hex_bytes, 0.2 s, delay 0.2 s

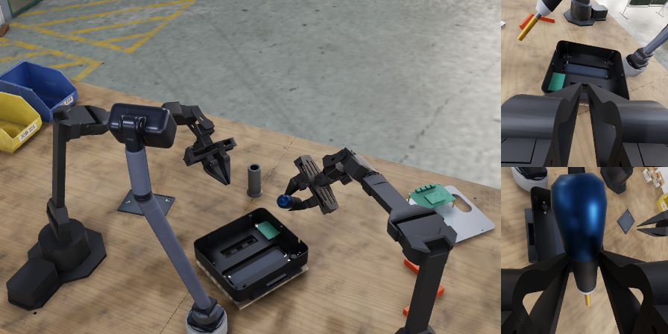R 81 1056 1163, -65 75 11, -45 -50 74, 29. L -84 1086 1286, 44 60 -66, -78 -11 -62, 6. Camera 1282, -1 63 78, 100 2 0

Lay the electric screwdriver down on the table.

5BA7608318F46C2630A1A89464E6BB96EAA7813E6F
